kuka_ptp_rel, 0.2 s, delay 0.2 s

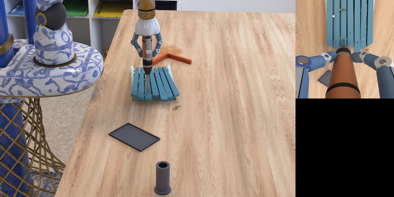R joints 24 10 20 127 0 42 19, 407 -18 187, 3 6 -100, 92 -39 0, 29, tips 0 -25 145, 18 11 144, -18 13 144. Torso joints 523. Base. Camera 531 -1639 903, -7 87 -48, 100 8 0

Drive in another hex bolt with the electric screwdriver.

PTP_REL {A1 0.06, A2 -0.18, A3 -0.01, A4 0.31, A5 0.09, A6 -0.15, A7 -0.13}
GRIP(14.0)
